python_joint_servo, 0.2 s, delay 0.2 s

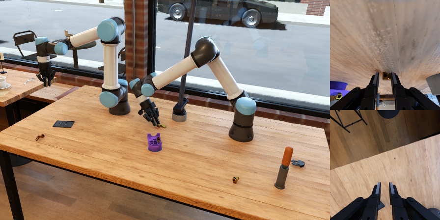R joints -83 -2 114 112 90 -155, 248 -851 960, 0 0 -100, -95 30 0, 18. L joints 74 38 88 92 109 -26, 160 -108 791, 16 60 -78, -96 27 0, 26. Camera 1699 484 1664, -85 -30 -43, -35 94 4
right.servo_j([-1.447, -0.028, 1.985, 1.955, 1.569, -2.708])
right.gripper.move(0.018)
left.servo_j([1.285, 0.655, 1.530, 1.599, 1.908, -0.452])
left.gripper.move(0.026)

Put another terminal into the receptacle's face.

left.servo_j([1.284, 0.654, 1.545, 1.615, 1.910, -0.454])
